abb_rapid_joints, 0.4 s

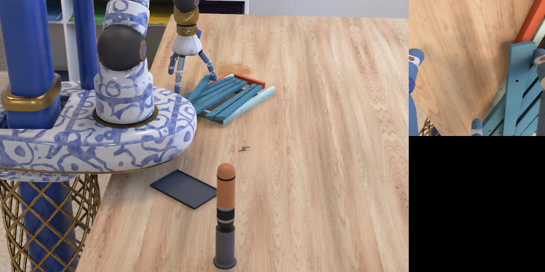R joints -82 42 -7 104 8 34 116, 169 449 47, 0 0 -100, 69 -72 0, 142, tips 0 -82 147, 71 41 146, -71 41 147. Torso joints 521. Base. Camera 354 -1466 903, -6 87 -48, 100 7 0
MoveAbsJ [-81.9,42.1,-7.1,104.3,8.3,33.8,115.9], vmax, fine, tool0;
g_MoveTo 142.1;
Set_thumb [0.0,-82.3,146.8];
Set_index [71.0,41.1,146.5];
Set_middle [-70.7,40.7,146.9];
Set_torso [521.1];
Set_base [0.0,0.0,0.0];

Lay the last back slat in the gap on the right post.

MoveAbsJ [-82.0,41.9,-6.7,104.8,7.8,33.6,115.0], vmax, fine, tool0;
Set_thumb [0.0,-81.5,147.0];
Set_index [71.5,40.6,146.8];
Set_middle [-70.6,40.7,146.9];
Set_base [0.1,-0.2,0.0];
